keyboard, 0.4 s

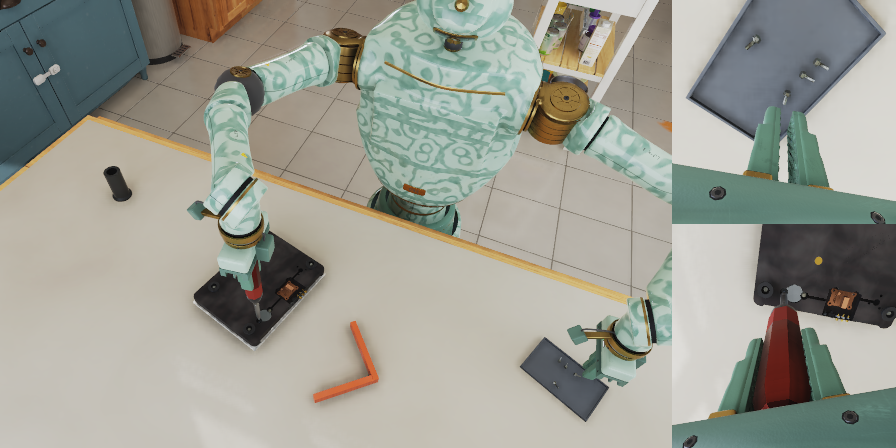R -122 703 446, 0 100 0, 22 0 98, 30. L 540 868 349, 1 100 0, 35 -1 94, 8. Base. Camera 1671, 3 78 63, 100 -4 0

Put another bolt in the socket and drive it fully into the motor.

R> x10 L> d1 f3 s1
